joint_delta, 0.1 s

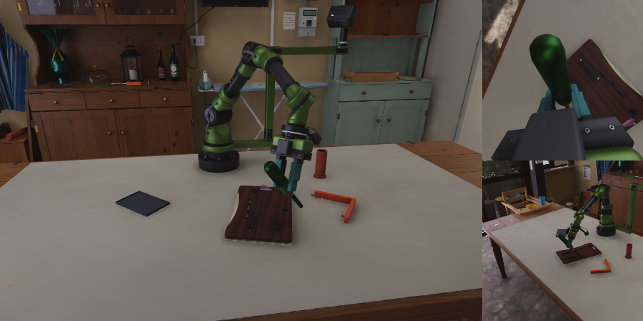R joints -36 38 -24 78 -20 66 51, 523 130 145, 26 -21 -94, -76 -65 -6, 33. Camera 1257 -93 507, -92 14 -36, 15 99 0

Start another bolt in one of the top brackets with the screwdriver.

R513492552512539511441467
